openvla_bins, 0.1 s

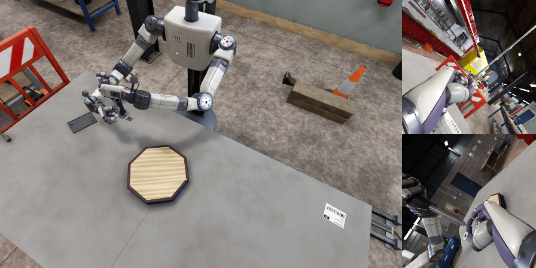R -422 -110 1066, 99 -10 -11, 3 84 -54, 0, tips 18 38 106, 19 51 108, 7 45 63, -10 43 56, -22 42 51. L -454 -267 928, -55 -74 38, 81 -37 46, 0, tips 37 -65 102, 20 -35 72, 6 -33 72, -9 -29 68, -21 -28 67. Base. Camera 1048, 5 -54 -84

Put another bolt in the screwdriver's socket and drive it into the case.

129 128 127 128 130 131 0 128 128 128 128 128 128 128 128 128 128 128 128 128 128 128 128 128 128 128 128 128 0 128 128 128 128 128 128 128 128 128 128 128 128 128 128 128 128 128 128
